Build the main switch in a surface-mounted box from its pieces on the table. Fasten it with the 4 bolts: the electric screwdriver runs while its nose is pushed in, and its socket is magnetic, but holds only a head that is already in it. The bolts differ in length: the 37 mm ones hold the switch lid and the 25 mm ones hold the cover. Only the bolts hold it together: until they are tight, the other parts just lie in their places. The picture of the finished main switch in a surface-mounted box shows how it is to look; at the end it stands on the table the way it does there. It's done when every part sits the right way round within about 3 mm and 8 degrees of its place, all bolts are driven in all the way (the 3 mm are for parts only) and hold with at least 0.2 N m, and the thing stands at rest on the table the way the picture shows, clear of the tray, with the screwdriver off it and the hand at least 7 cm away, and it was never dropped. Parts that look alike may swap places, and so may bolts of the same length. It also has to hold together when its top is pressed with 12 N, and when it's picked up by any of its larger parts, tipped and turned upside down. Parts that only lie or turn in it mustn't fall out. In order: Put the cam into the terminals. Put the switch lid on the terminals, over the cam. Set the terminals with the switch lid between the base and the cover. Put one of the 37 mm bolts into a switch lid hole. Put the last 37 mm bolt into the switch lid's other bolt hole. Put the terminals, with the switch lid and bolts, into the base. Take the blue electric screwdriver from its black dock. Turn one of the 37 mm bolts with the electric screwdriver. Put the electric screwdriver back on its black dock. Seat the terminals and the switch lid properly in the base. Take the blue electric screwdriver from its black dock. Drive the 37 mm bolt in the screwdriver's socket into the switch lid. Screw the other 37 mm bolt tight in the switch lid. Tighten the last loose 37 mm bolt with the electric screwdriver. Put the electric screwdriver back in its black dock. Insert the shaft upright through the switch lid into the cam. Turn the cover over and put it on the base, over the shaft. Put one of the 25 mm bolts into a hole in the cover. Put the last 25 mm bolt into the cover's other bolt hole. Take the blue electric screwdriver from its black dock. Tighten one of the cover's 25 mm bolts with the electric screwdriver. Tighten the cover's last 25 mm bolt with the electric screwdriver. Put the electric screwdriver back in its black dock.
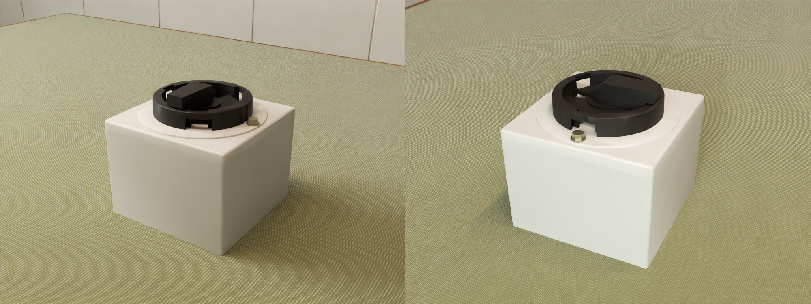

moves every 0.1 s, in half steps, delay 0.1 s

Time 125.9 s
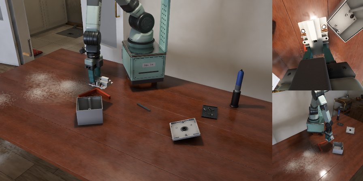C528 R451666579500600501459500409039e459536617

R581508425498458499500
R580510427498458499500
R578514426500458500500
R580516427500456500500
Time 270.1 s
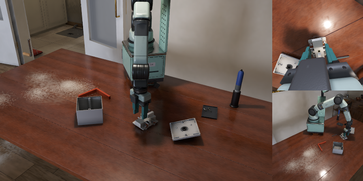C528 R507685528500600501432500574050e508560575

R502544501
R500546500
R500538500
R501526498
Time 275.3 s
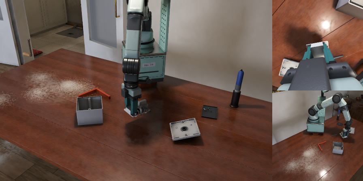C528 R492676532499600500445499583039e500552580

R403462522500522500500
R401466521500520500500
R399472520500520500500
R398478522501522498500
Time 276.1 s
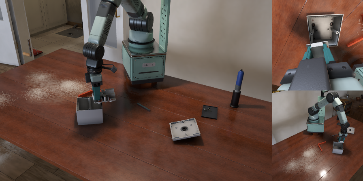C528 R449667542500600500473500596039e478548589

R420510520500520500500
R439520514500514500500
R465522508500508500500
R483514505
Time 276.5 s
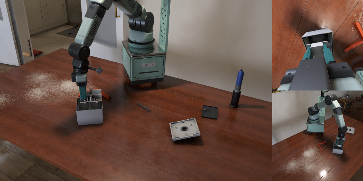C528 R437670545500600500483500599039e472551589

hold
hold
hold
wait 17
R500512500
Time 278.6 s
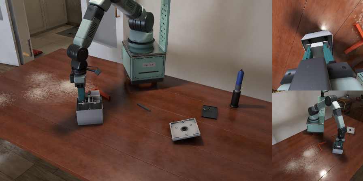C528 R436671545500600500484500599039e471553589

R499534497
R499554497498498499500
R498562499
R497564501
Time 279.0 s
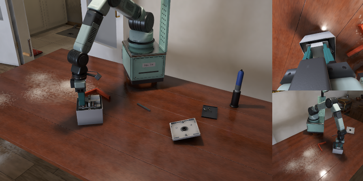C528 R436679545500600500483500599039e469557587

R498562499
R500554500
R500536500
R500518500
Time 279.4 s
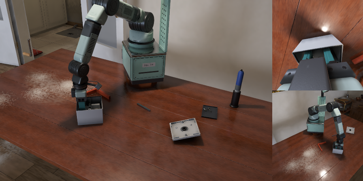C528 R435692545500600500483500599039e465567583

R501508498
R501502498
R503502499
R504500501
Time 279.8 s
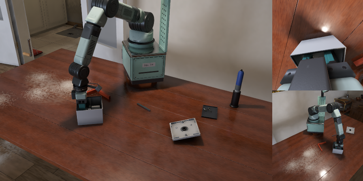C528 R435693544500600500483500599039e465568582

R501500503
hold
R497502501
hold
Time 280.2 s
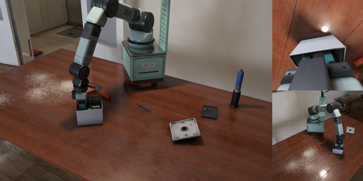C528 R435693545500600500483500599039e465568582

hold
hold
R501500498
hold
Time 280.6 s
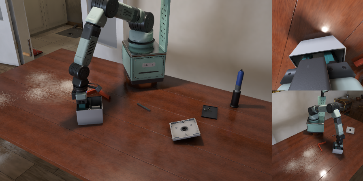C528 R435693545500600500483500599039e465568582

hold
hold
hold
hold
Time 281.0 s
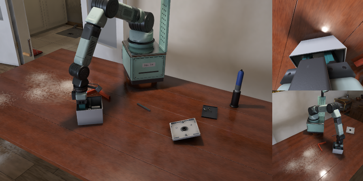C528 R435694545500600500483500599039e465568582

hold
R500502500
R500504500
R500506500
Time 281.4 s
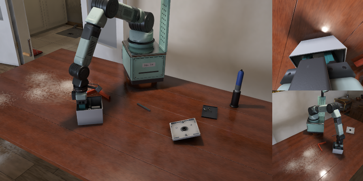C528 R435694545500600500483500599039e465569582

R500504500
R500500500
hold
hold
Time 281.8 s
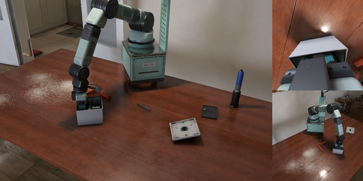C528 R435694545500600500483500599039e464569582

hold
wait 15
R500500500500500500515
R500500500500500500505
hold
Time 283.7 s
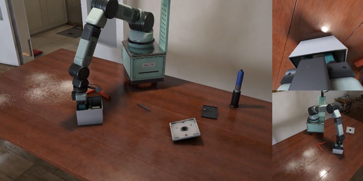C528 R435694545500600500483500599047e465569582

hold
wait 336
R500498500
R502480501
R502454501
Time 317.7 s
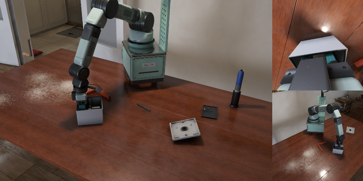C528 R435694545500600500483500599044e465568582

R500434500
R500426500
R506424502
R513428505501498498500
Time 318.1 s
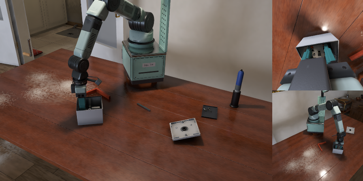C528 R436682545500600499483500599044e467560585

R513452505e500464528
R506482502502498501500e473486528
R502498501e456500528
Re451504529
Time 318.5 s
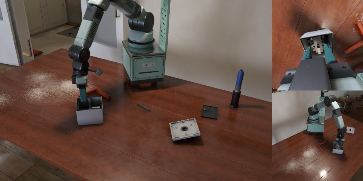C528 R438672545500600500482500598044e465552593

Re450506531
Re450510533
Re450514533
Re448518532
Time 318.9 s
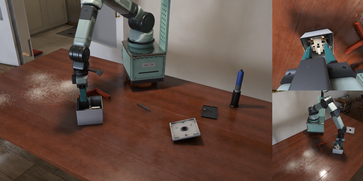C528 R438672545500600500482500598044e455554599

Re447522534
Re447526534
Re446532536
Re446538538
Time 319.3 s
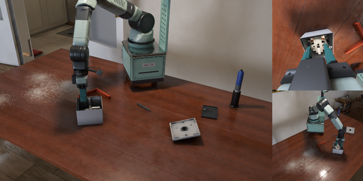C528 R438672545500600500482500598044e444560607

Re446544538
Re446552538
Re448558536
R512488502501496498508e462542533
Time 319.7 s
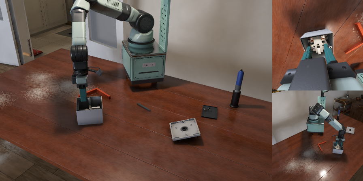C528 R438672545500600500482500598044e433570614

R542462507499490497500
R571444511498482499500e512462513
R588444515500476500500
R594452515501476498500
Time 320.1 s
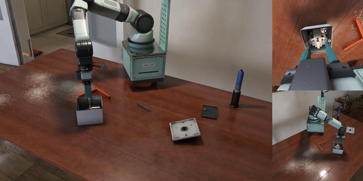C528 R446665546500600499475501597052e432568618

R601456516501476498500e525462494
R599464519501476498500
R603468521501476498500
R604470519501478498500e530474481
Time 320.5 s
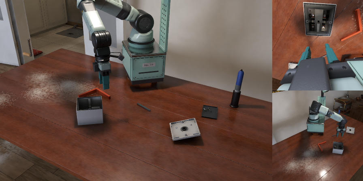C528 R468655550501600500456501590052e439557616

R604474519501478498500
R606476520501478496500
R604476519501478498500e534482472
R606476518501478498500
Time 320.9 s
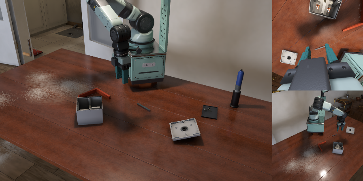C528 R490649554502600500443501582052e446552611

R606478518501480498500
R606480520501480498500e543488463
R608480520499478497500
R606484520499480497500e549494458
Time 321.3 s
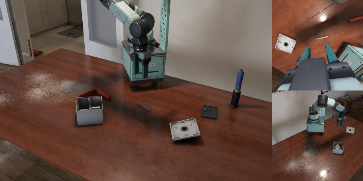C528 R512645558503600500431502572052e456549603

R610484519499480497500
R606484520501480498500e559498456
R608482520501478498500
R606484520501480498500e565502458
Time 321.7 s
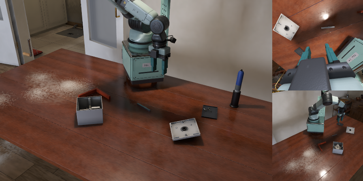C528 R535641562504600501421503561052e468548594

R608486518499480497500
R606488518499480497500e572508460
R606488520499480497500
R606490520499480497500e579512465
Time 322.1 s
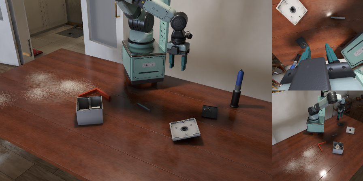C528 R557638566505600501413504549052e484549586

R608490520498478499500
R606490520498478499500e585518471
R608490520499478497500
R608492520499478497500
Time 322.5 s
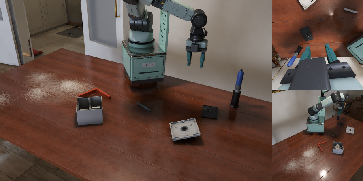C528 R580636570505600501406505535052e502553579

R609494521499478497500e593526485
R608496520499478497500
R608496520499478497500e594532494
R608498520499476497500
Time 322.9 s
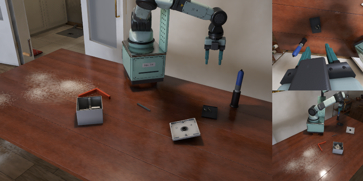C528 R602635574506600501402506519052e522558577

R608500518497476497500e596536505
R606502518497476497500
R606506518496474499500
R596512516498478499500e588542522
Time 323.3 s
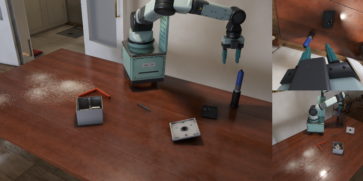C528 R622635577507600501400507504052e537564578

R572516513499486497500
R546514508499492497500e540534506
R520506503
hold
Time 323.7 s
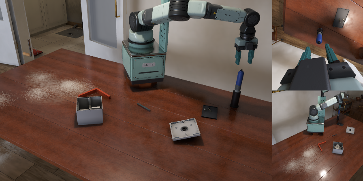C528 R638638580508600501401508492052e553573582

hold
hold
hold
R500500500
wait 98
R498508499499500502500
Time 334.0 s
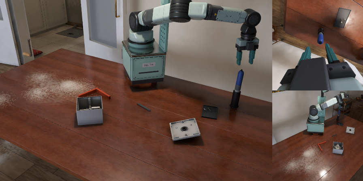C528 R638638580508600501401508492052e552572581

R494528498499500504500
R492546497500500506500
R490556498500500506500e505532491
R494556500501500504500
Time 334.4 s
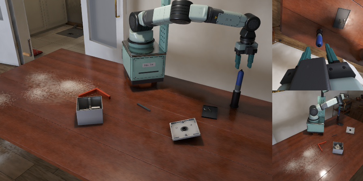C528 R637646579505600500400505492052e554576581

R496558499501500504500e507544488
R499558497499500504500e509552488
R498558499499500504500e507556488
R498552499499500504500e506554489
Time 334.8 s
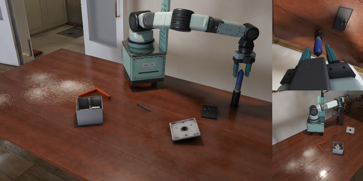C528 R636658579501600500400501492052e555586578

R500544500
R500532500e503530497
R500516500
hold
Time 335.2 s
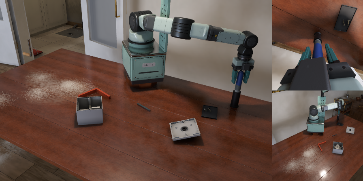C528 R636665579500600500400500492052e556593577

R500500500
R500500500500500500460
R500500500502500501460
R500500500502500501460
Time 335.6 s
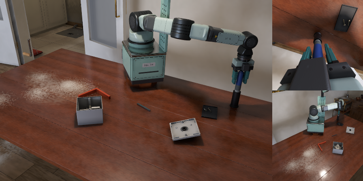C528 R636665579500600500400500492033e556593577

R500500500500500500467
hold
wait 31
R500496500
R498482499
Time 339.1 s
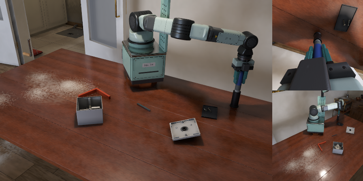C528 R636665579500600500400500492030e556593577

R497464501
R497444501
R499430502501500498500
R496416499499500496500e483460500
